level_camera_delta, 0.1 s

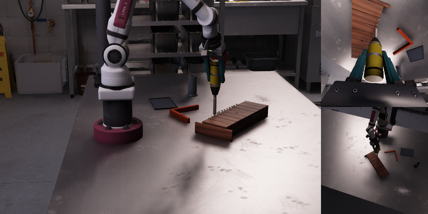R 192 436 1701, 16 93 33, -89 -1 45, 37. Camera 621, 0 30 95, 100 1 0

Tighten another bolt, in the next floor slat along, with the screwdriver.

R500498500500500500490
